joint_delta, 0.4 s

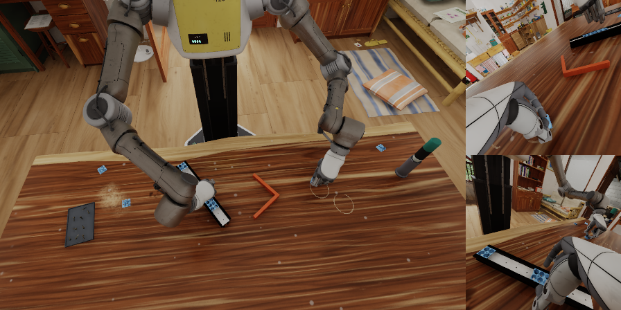R joints 61 27 -62 65 108 -91 -72, 589 -94 72, -28 -15 -95, -53 85 2, 24, tips 15 22 122, 17 78 124, 7 47 80, -11 43 71. L joints 8 47 -18 106 56 -60 0, 555 350 25, -10 -13 -99, -89 46 3, 0, tips 18 -43 122, 20 -61 123, 7 -49 68, -11 -47 60. Torso joints 764. Base. Camera 975 4 869, -56 4 -83, 10 99 -2

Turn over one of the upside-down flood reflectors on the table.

R500500500500500500500499t501500500i500500500m500500499r500500500 L487487474538369499531500t501492497i501508496m500500500r500500500 B500500500
